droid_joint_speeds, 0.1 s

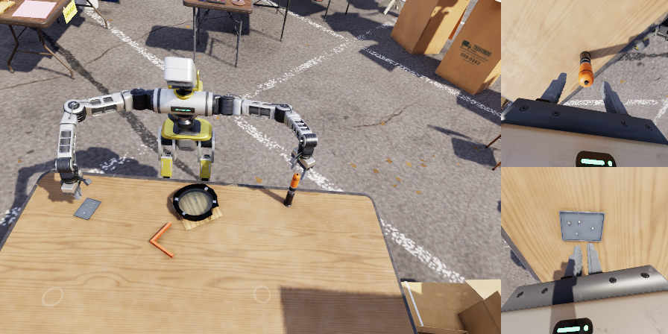R joints 99 64 -113 76 -82 77 -78, 477 -452 108, 1 0 -100, 100 -4 1, 11. L joints 117 75 -104 66 -89 104 -70, 409 570 268, 0 0 -100, -87 -50 0, 65. Torso joints 370. Base. Camera 1431 153 1396, -67 12 -73, 5 99 12

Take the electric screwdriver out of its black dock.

[-0.01, -0.01, 0.00, -0.01, 0.01, 0.00, -0.01, 0.90, -0.11, 0.14, -0.02, 0.12, -0.01, -0.14, -0.01, 0.45, 0.000, 0.000, 0.000, 0.00]
